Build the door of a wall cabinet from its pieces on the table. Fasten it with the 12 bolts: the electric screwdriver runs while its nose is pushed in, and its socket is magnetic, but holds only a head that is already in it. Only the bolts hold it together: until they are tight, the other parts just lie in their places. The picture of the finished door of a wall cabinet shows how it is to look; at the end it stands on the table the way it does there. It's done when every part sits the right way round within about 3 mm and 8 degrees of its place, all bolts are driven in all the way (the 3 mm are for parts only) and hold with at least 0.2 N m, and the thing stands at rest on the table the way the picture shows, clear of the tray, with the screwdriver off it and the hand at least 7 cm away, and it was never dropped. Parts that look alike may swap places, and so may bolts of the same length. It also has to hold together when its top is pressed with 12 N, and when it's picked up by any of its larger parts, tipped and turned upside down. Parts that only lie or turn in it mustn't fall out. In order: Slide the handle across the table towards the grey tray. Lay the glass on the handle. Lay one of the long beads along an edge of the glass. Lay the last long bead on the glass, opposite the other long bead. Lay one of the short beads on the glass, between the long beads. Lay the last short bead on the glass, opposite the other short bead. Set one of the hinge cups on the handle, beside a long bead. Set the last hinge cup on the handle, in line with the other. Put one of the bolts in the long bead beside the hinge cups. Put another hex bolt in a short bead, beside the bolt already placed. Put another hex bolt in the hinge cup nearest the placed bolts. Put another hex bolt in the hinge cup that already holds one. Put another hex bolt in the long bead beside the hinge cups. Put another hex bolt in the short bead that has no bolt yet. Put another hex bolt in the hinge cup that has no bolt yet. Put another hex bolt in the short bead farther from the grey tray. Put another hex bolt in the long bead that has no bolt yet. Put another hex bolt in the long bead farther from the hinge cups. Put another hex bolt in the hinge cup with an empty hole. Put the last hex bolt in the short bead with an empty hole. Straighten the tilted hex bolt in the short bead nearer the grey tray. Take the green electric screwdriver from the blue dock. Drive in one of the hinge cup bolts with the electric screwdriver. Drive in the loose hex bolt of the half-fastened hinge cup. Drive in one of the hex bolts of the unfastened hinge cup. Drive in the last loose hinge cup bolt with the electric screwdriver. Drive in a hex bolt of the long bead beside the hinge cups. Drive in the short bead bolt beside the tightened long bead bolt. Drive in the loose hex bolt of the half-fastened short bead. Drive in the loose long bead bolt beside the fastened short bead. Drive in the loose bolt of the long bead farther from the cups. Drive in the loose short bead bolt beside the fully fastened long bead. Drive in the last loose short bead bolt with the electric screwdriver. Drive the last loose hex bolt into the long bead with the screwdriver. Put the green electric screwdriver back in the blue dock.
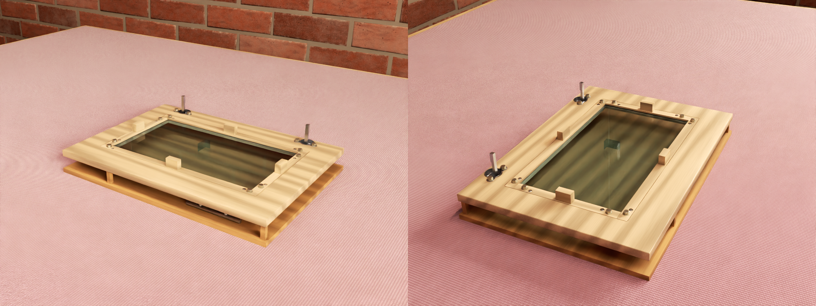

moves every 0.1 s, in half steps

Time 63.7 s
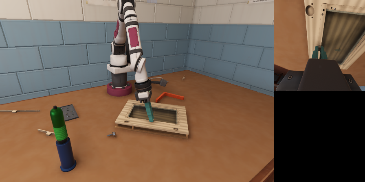C524 R516597387525597494522501598007

hold
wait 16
R500504500500500500514
R500504500500500500510
hold
hold
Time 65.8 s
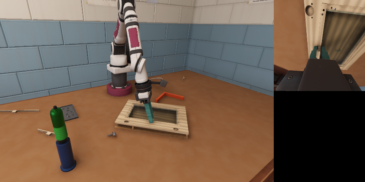C524 R516598387525597494522501598017

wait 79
R500498500
R498482498
R493466494500502500483
R466464486502510500500
R437470478504516501500
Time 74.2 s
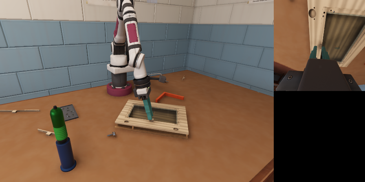C524 R513592385525597493525500597016

R414478473504522501500
R400486472505524503500
R393490475505524505500
R392494478505526505500
R391498482505526505500
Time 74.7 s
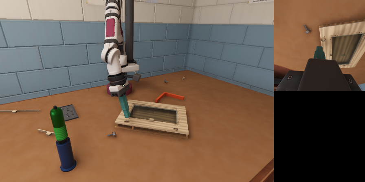C524 R487588379522597493545496589000

R393500485507526506500
R390500486507526506500
R388502490505526505500
R389502494505526505500
R390502496505524505500
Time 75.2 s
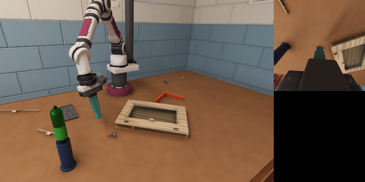C524 R461588377519598493563493578000

R391504501505524505500
R390504507505524505500
R391506511505526505500
R392504515505526505500
R393506520505524505500
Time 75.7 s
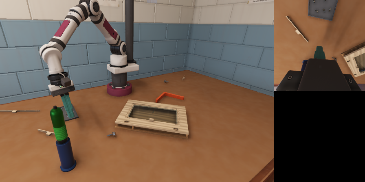C524 R433589379515599494579492561000

R393506522505524505500
R392508524505524507500
R394508526505522507500
R393510532505522507500
R394512534505524507500
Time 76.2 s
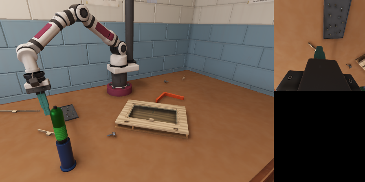C524 R402590386510599496591493541000

R396512537503524507500
R399512539503522507500
R398514543505522507500
R398516545505522507500
R401518548505522507500
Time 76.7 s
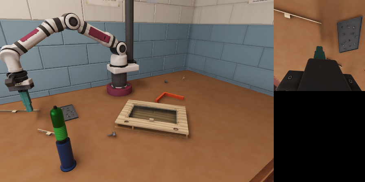C524 R376594397505600498598495521000

R407520551505522507500
R415524553505522507500
R423530551503518507500
R448536534501512506500
R474538517501506504500
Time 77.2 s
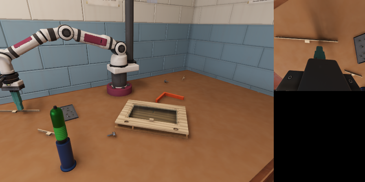C524 R356601410501600500600499504000

R490530506
R498520502
R500510500
hold
hold
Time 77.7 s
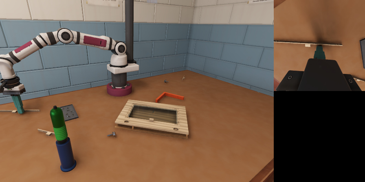C524 R355605411500600500600500503000

hold
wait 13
R499500504
R500500508
R499500512
R499500514
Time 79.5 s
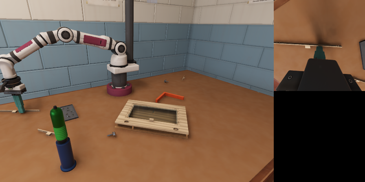C524 R355605413500600500600500503000

R499500514
R499498514
R500500510
R500500508
hold
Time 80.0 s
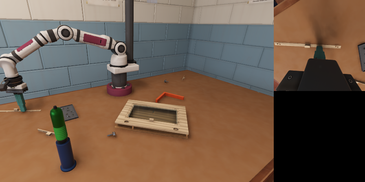C524 R354605416500600500600500503000

hold
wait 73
R500498500
R499486494
R500472490500496502520
R496470491501480504500
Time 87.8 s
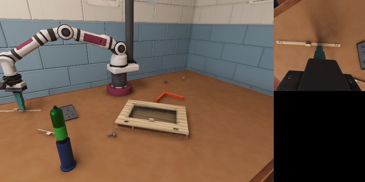C524 R354602415499600500600501504000

R493480496501464506500
R490488500503454507500
R487494501504448509500
R487496501504444509500
R487498503504444509500
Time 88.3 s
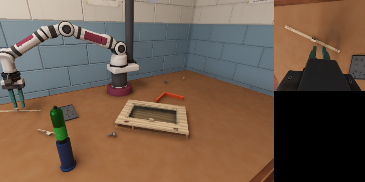C524 R352599414492600501589507545020

R487498505504444509500
R487498505506444510500
R487498505508444510500
R489498504508446510500
R489496504508446510500
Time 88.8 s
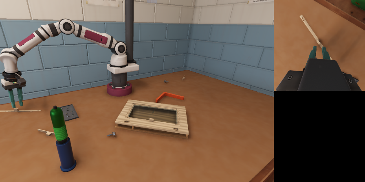C524 R348598416483599500554509584020

R487498503508446508500
R487500503510446508500
R489500504510446510500
R489504504510450508500
R489510504509456506500
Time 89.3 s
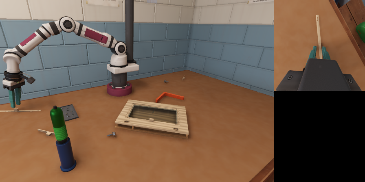C524 R345598417476597499507503600020

R490520500505472505500
R494528499503488503500
R496528499
R498520500
hold
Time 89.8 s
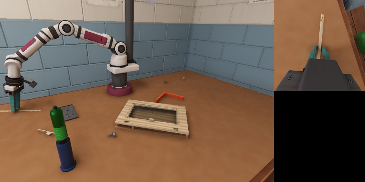C524 R343604417474597499494500600020

R500502500
R500500500
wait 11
R500500500500500500480
hold
hold
hold
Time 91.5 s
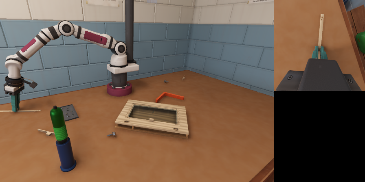C524 R343605417474597499494500600007

hold
hold
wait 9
R500496500
R500480500
R507464497
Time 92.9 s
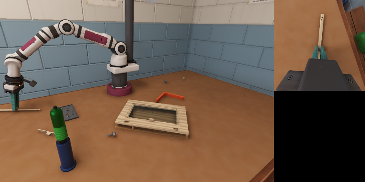C524 R343602416474597498494500600007

R529458480498502498500
R552462458498504498500
R571470448499506496500
R582478444497506493500
R590482444498506491500
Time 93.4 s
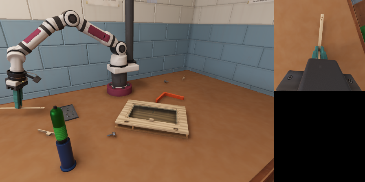C524 R359593405476597498498502600007

R594486445500506492500
R595488449499508494500
R596490454499508494500
R600490456499506494500
R601492461499506494500
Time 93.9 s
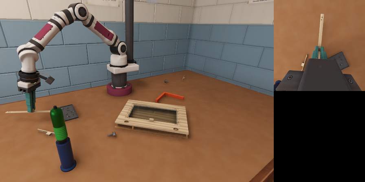C524 R385590392480598499504502600007

R601494467501506494500
R601494471501506494500
R604494476501504494500
R605494478501504496500
R608494483501506496500
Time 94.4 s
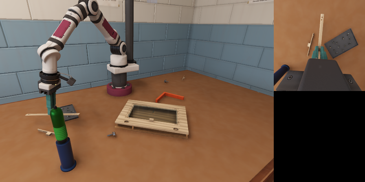C524 R412588384482598500509501600007

R607492487501506496500
R608492493503504497500
R605494496503504497500
R606496501
R607500505502504498500
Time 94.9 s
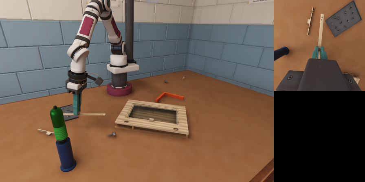C524 R440587383483598502512500599007

R605498509502504498500
R604496512502504498500
R605496517500504500500
R604496519500504500500
R603496525500504500500
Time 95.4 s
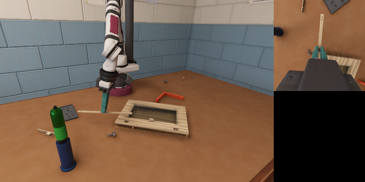C524 R467585386481598503516500599007

R601498532502502500500
R600498538500502502500
R599500542500504502500
R597502544500504502500
R596504550500502502500
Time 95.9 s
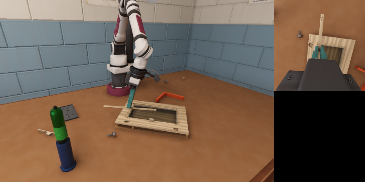C524 R493585396477597502518502598007

R593504553498502502500
R590504559497504503500
R587506562497504503500
R580510565497504503500
R573516567495504503500
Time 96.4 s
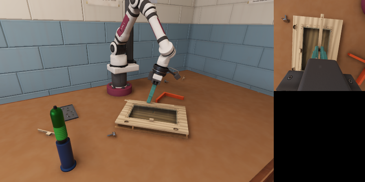C524 R516587412472596498521507598007

R562524563
R538530541500502500500
R517534518500502500500
R505528505
R502520502
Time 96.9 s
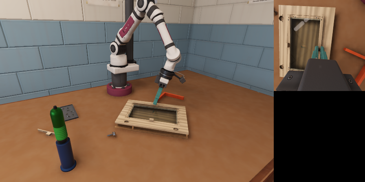C524 R523594419471596497522509597007

hold
hold
R500500500
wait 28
R500502500
R500506500502500502500
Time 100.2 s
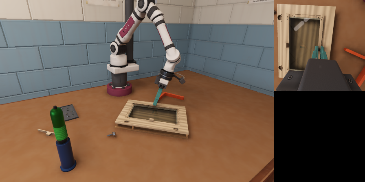C524 R523595419472596497522509597007

R500508500501500504500
R500508500
R502506498
R502506498
R502504500
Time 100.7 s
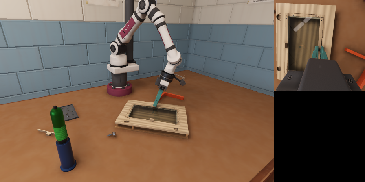C524 R523597419470595498522509597007

R502504500500500498500
R502506502
hold
R501506504
R499506504505500497500
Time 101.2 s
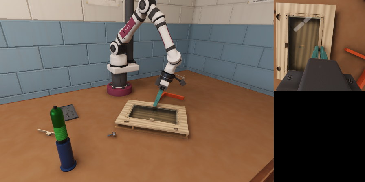C524 R523597420470595498522509597007

R500506502509500496500
R500504500509500496500
R500504498507500497500
R500504500507500497500
hold
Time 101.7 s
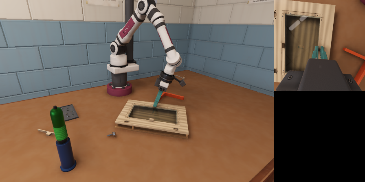C524 R523597420473596505522501598007

hold
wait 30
R500504500500500500514
R500504500500500500510
hold
hold
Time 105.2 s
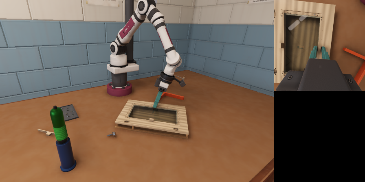C524 R523598420473596506522500598017

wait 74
R500490500
R498472498
R487458485498510498483
R465456466497528495500
R446462449495542495500
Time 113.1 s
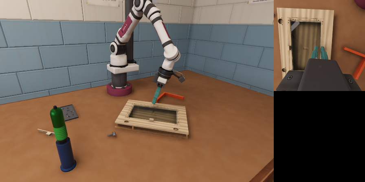C524 R521591417475597506527501596010

R434470438493550496500
R424480434493554496500
R418490433494554499500
R414494434494554499500
R412494436492552498500
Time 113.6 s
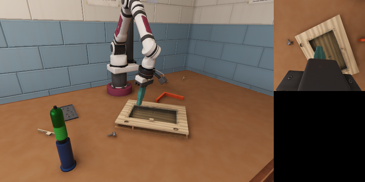C524 R502585401483598511568503574000

R409496439492552498500
R405502440494550501500
R404504442494550501500
R403504446492548500500
R402506450492546500500
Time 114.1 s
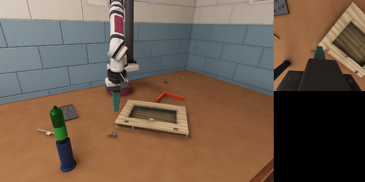C524 R475585385492599512595504531000

R402508450492546500500
R400512451492544500500
R399514455492542500500
R398516459492542500500
R399518464492542500500
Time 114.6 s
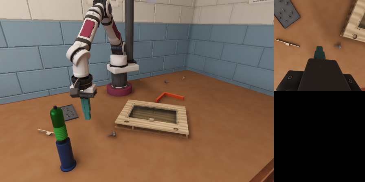C524 R451587374498600509600503494000

R398524470491540502500
R398530471491538502500
R401536474491536502500
R408544480492532500500
R432548485494524501500
